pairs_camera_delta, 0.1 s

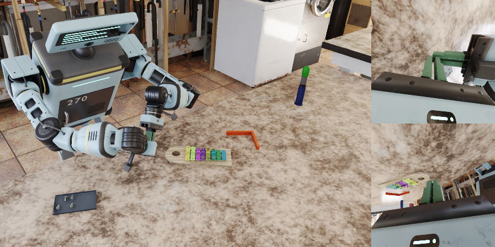R -150 115 1324, 11 30 95, -98 -13 16, 3. L -145 92 1337, -15 99 -8, -36 -13 -92, 7. Base. Camera 915, 3 -85 -53

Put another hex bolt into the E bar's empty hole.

R: position x=+0 y=+0 z=+0 grip=+14 | L: position x=+0 y=+0 z=+0 rotation rx=+0.0 ry=-0.1 rz=+0.0 grip=-7 | base forward=+0 left=+0 turn_left=+0.0
